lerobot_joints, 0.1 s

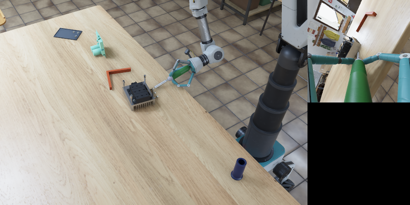R joints 30 63 -123 91 -63 -84 -22, 366 -401 31, 95 -14 -29, -28 6 -96, 22, tips 0 -17 165, 14 10 165, -15 10 165. Torso joints 482. Base. Camera 1102 589 1141, -39 -58 -72, -84 54 1
{"j1.pos": 30.3, "j2.pos": 62.6, "j3.pos": -123.5, "j4.pos": 91.1, "j5.pos": -62.5, "j6.pos": -84.1, "j7.pos": -21.7, "grip.pos": 13, "thumb_x.pos": 0.0, "thumb_y.pos": -17.2, "thumb_z.pos": 165.3, "index_x.pos": 14.3, "index_y.pos": 9.7, "index_z.pos": 165.1, "middle_x.pos": -15.3, "middle_y.pos": 10.0, "middle_z.pos": 165.5, "t1.pos": 482.3, "forward.pos": 0.0, "left.pos": 0.0, "turn_left.pos": 0.0}

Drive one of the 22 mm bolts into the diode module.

{"j1.pos": 30.7, "j2.pos": 62.7, "j3.pos": -123.3, "j4.pos": 91.1, "j5.pos": -62.3, "j6.pos": -83.3, "j7.pos": -21.8, "grip.pos": 4, "thumb_x.pos": 0.0, "thumb_y.pos": -2.2, "thumb_z.pos": 156.3, "index_x.pos": -5.8, "index_y.pos": 0.7, "index_z.pos": 152.1, "middle_x.pos": 8.6, "middle_y.pos": -3.0, "middle_z.pos": 148.5, "t1.pos": 482.3, "forward.pos": 0.1, "left.pos": -0.2, "turn_left.pos": 0.0}
